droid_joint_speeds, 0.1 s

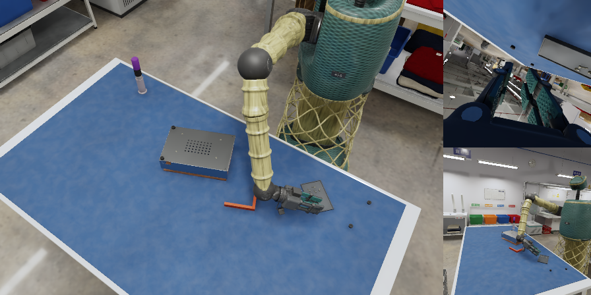R joints 111 10 16 91 59 -61 17, 733 41 855, -20 91 -35, -94 -28 -21, 27. Torso joints 647. Base. Camera 1462 -102 2132, -56 -20 -81, -32 95 -1

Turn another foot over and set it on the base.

[-0.22, -0.17, 0.24, -0.20, 0.16, -0.02, 0.29, 0.76, -0.005, 0.000, 0.000, 0.00]
